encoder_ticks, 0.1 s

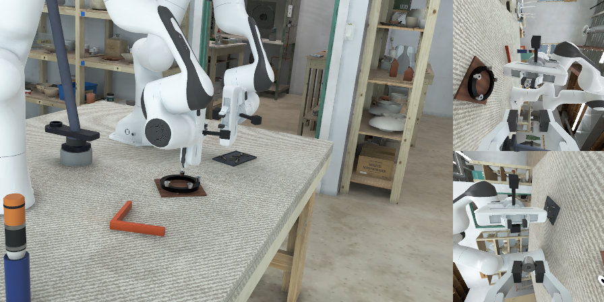R joints 45 16 -14 142 116 72 -70, 428 29 178, 0 98 -18, 5 -18 -98, 16. L joints -48 20 50 148 84 71 -71, 441 145 186, 0 -100 -8, 0 -8 100, 26. Camera 952 -1217 528, -32 90 -29, 93 36 9
2559,2230,1886,3659,3373,2868,1250,16,1505,2281,2615,3737,3004,2855,1241,26

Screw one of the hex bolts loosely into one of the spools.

2604,2177,1894,3676,3335,2687,1259,12,1505,2185,2607,3755,2963,2800,1298,26
